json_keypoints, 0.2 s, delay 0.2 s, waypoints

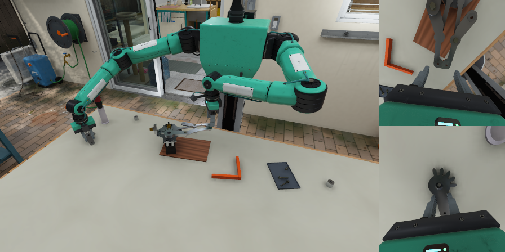R 584 -674 773, -1 -1 -100, -84 54 0, 28. L 382 -19 920, 0 0 -100, -88 -47 0, 64. Base. Camera 1177 195 1510, -73 -31 -61, -37 93 -3
{"right": {"points": [585.3, -672.8, 892.5, 604.3, -687.3, 772.5, 563.8, -661.6, 772.6]}, "left": {"points": [382.6, -19.2, 1040.0, 345.4, -38.6, 920.0, 419.1, 0.7, 919.9]}, "base": [0.0, 0.0, 0.000]}

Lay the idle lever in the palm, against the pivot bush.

{"right": {"points": [585.7, -671.8, 896.1, 600.1, -683.8, 776.1, 568.1, -664.0, 776.2]}, "left": {"points": [381.8, -17.8, 1039.9, 355.1, -33.5, 920.0, 409.4, -4.5, 919.9]}, "base": [0.0, 0.5, 0.000]}
